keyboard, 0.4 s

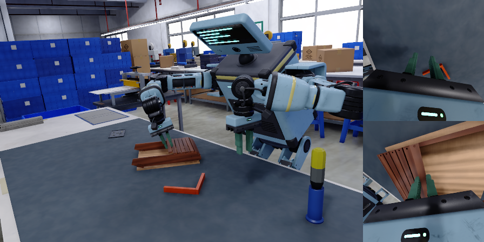R -95 441 1192, 29 96 4, -95 29 -10, 15. L 183 341 831, 0 100 0, -87 0 -49, 30. Base. Camera 513, -2 27 96, 100 8 0

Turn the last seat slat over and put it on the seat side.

R> f2 x7
